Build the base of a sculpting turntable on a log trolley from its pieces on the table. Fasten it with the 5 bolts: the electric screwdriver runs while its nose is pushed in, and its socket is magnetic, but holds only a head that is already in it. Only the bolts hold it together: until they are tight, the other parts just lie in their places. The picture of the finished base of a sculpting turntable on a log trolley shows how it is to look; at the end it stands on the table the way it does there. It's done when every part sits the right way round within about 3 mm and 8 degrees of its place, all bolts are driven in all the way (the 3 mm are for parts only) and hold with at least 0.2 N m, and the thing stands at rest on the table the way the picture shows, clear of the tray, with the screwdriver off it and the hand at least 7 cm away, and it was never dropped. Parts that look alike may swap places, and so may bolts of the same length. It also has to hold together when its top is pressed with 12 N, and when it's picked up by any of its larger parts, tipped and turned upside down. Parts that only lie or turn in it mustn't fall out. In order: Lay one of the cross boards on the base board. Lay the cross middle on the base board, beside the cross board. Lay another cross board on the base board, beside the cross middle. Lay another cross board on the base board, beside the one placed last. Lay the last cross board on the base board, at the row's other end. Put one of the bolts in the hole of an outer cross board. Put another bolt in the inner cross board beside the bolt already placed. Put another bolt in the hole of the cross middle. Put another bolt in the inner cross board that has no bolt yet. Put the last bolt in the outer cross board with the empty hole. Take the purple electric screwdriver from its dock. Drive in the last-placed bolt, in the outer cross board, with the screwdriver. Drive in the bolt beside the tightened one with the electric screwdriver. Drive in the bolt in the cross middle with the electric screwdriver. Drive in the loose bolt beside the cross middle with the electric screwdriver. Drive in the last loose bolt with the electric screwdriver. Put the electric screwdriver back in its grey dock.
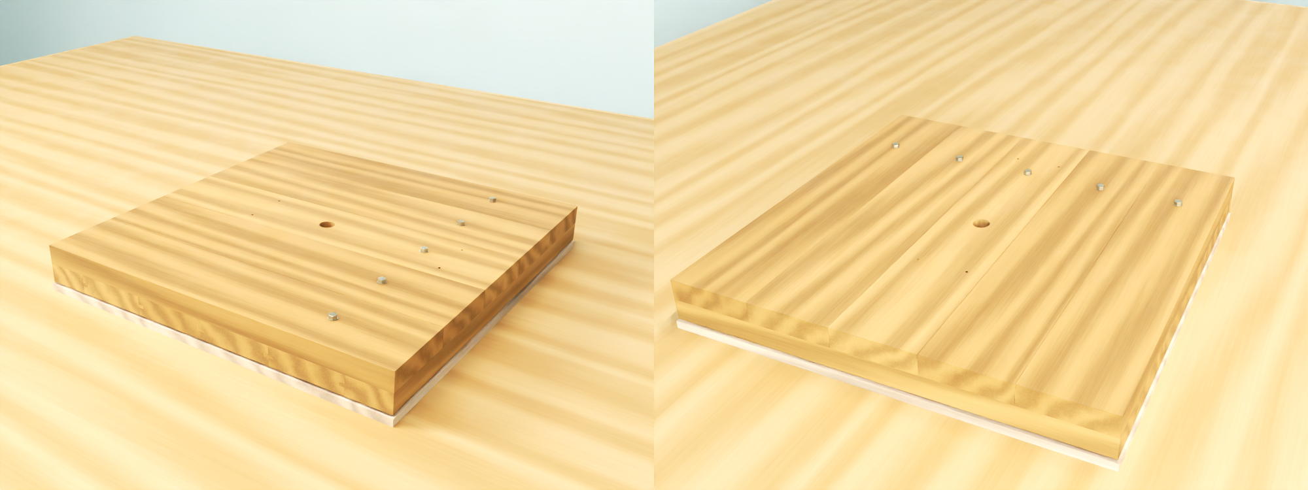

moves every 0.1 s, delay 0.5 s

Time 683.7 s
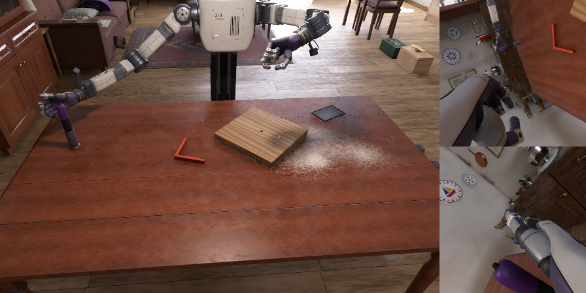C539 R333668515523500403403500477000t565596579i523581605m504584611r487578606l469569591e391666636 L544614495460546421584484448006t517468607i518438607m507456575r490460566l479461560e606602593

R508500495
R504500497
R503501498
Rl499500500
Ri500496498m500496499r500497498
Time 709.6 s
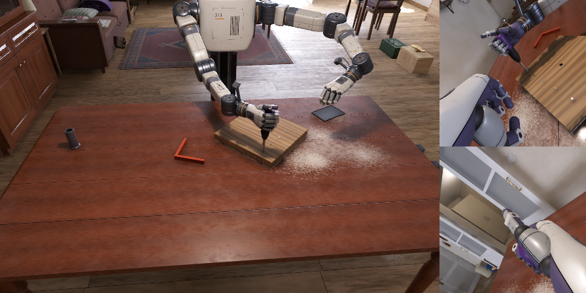C539 R560660497600497506506500400000t568594579i522548583m505545582r489542580l471552581e484661596 L613671529477596487582526552006t517468607i518438607m507456575r490460566l479461560e639617623

hold
hold
Ri500499495
hold
hold
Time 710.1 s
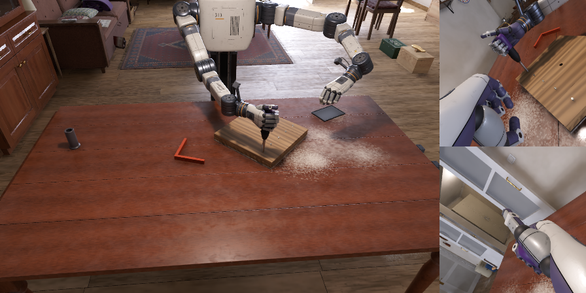C539 R560660497600497506506500400000t568594579i522548583m505545582r489542580l471552581e484661596 L613671529477596487582526552006t517468607i518438607m507456575r490460566l479461560e639617623

hold
hold
hold
hold
hold
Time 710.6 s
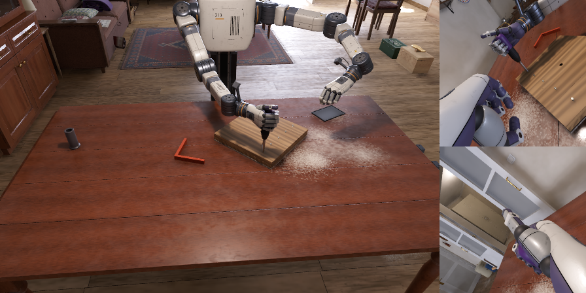C539 R560660497600497506506500400000t568594579i522548583m505545582r489541580l471552581e484661596 L613671529477596487582526552006t517468607i518438607m507456575r490460566l479461560e639617623

hold
hold
hold
hold
hold
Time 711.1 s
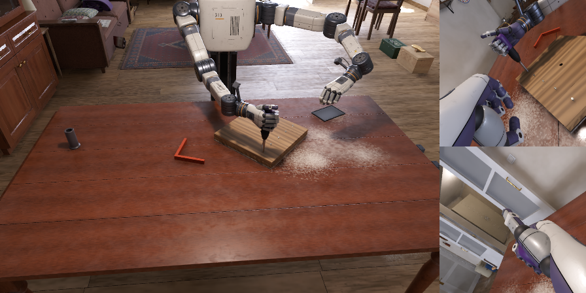C539 R560660497600497506506500400000t568594579i522548583m505545582r489541580l471552581e484661596 L613671529477596487582526552006t517468607i518438607m507456575r490460566l479461560e639617623

R497506498
R497504498
R498498499e492505500
R499491502e488507500
R506487509e486511502
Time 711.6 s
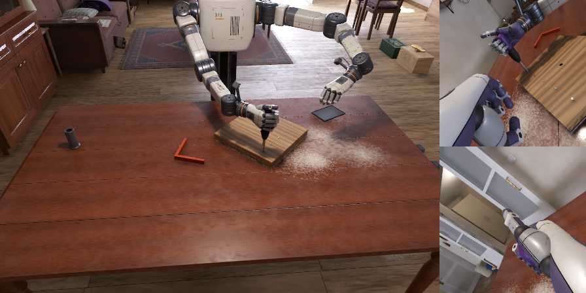C539 R560660497600497506506500400000t568594579i522548583m505545582r489541580l471552581e484661596 L613671529477596487582526552006t517468607i518438607m507456575r490460566l479461560e639617623

R514482518e486513504
R522480528e485513505
R526483531e486510504
R520488525e488505501
R512493514e490501498
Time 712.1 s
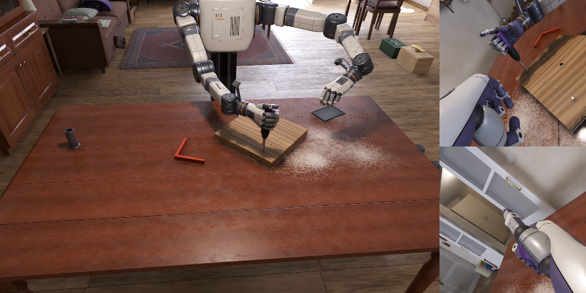C539 R560659497600497506506501400000t568594580i522548583m505545582r489542580l470552581e482662596 L613672529477596488581526552006t517468607i518438607m507456575r490460566l479461560e639617623

R504494505
R501492502502500501500
hold
R502491502
hold
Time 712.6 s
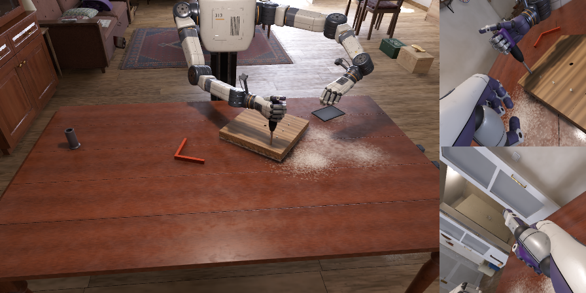C539 R569656508600496506506499400000t567594580i521547582m505545581r489541579l470552581e476668599 L613672529477596488581526552006t517468607i518438607m507456575r490460566l479461560e639617624

hold
hold
hold
hold
hold
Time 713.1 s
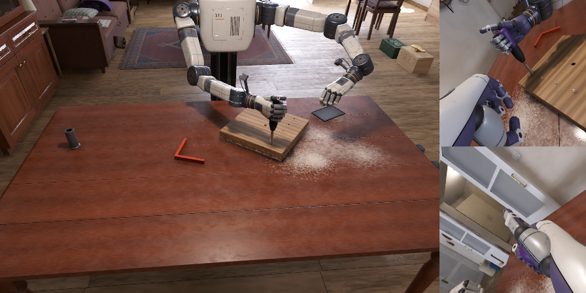C539 R569656508600495507507500400000t567594580i522547582m505545581r489541579l470552581e475669599 L613672528477596488581526552006t517468607i518438607m507456575r490460566l479461560e639617623

hold
hold
hold
hold
hold
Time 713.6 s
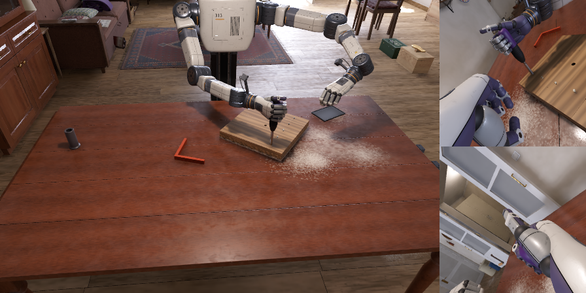C539 R569656508600495507507500400000t567594580i521547582m505545581r489541579l470552581e476669599 L613672528477596488581526552006t517468607i518438607m507456575r490460566l479461560e639617623

hold
hold
hold
hold
hold
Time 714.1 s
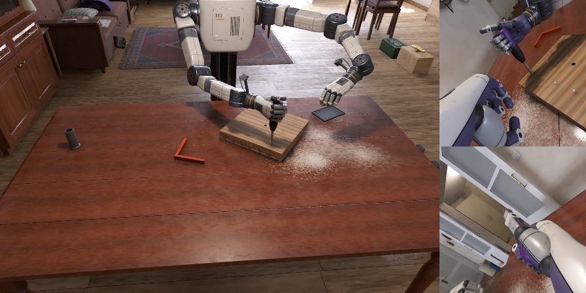C539 R569656508600495507507500400000t567594580i521547582m505545581r489541579l470552581e476669599 L613672528477596488581526552006t517468607i518438607m507456575r490460566l479461560e639617623

hold
hold
hold
hold
hold
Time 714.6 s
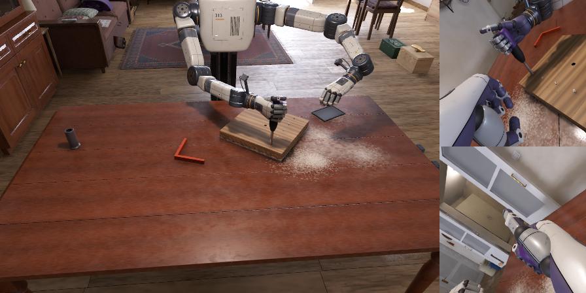C539 R569656508600495507507500400000t567594580i521547582m505545581r489541579l470552581e476669599 L613672528477596488581526552006t517468607i518438607m507456575r490460566l479461560e639617623

hold
hold
hold
hold
hold
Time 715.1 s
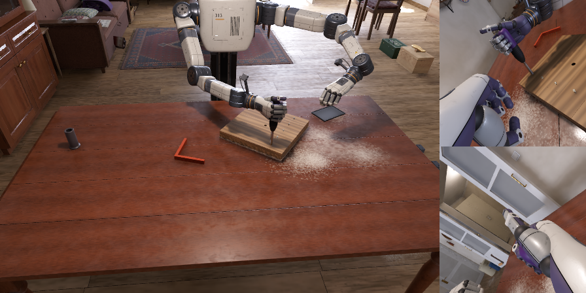C539 R569656508600495507507500400000t567594580i521547582m505545581r489541579l470552581e476669599 L613672528477596488581526552006t517468607i518438607m507456575r490460566l479461560e639617623

hold
hold
hold
hold
hold
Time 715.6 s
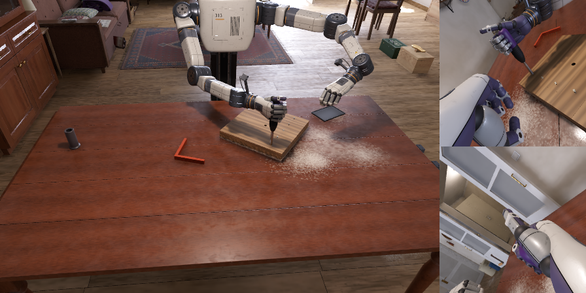C539 R569656508600495507507500400000t567594580i521547582m505545581r489541579l470552581e476669599 L613672528477596488581526552006t517468607i518438607m507456575r490460566l479461560e639617623

hold
hold
hold
hold
hold
